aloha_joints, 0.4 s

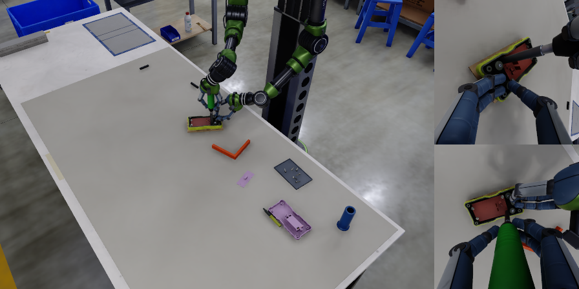R joints -43 18 68 -39 -85 -92, 483 61 905, -3 -1 -100, -73 68 2, 21, tips 0 -19 145, 12 17 146, -12 20 147. L joints -7 -13 67 112 -49 29, 432 56 813, 58 -38 -72, 24 -76 60, 3, tips 0 11 145, 12 -10 147, -12 -9 146. Torso joints 796. Base. Camera 1236 1102 1995, -42 -55 -73, -80 61 0
[-0.122, -0.226, 1.166, 1.947, -0.850, 0.508, 0.02, 0.000, 0.011, 0.145, 0.012, -0.010, 0.147, -0.012, -0.009, 0.146, -0.746, 0.307, 1.191, -0.683, -1.492, -1.601, 0.16, 0.000, -0.019, 0.145, 0.012, 0.017, 0.146, -0.012, 0.020, 0.147, 0.796, 0.000, 0.000, 0.000]

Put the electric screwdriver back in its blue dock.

[-0.121, -0.228, 1.167, 1.945, -0.850, 0.508, 0.05, 0.000, 0.011, 0.145, 0.012, -0.010, 0.147, -0.012, -0.014, 0.148, -0.747, 0.309, 1.184, -0.686, -1.487, -1.595, 0.04, 0.000, -0.009, 0.142, 0.012, 0.013, 0.145, -0.012, 0.006, 0.142, 0.796, 0.000, 0.000, 0.000]
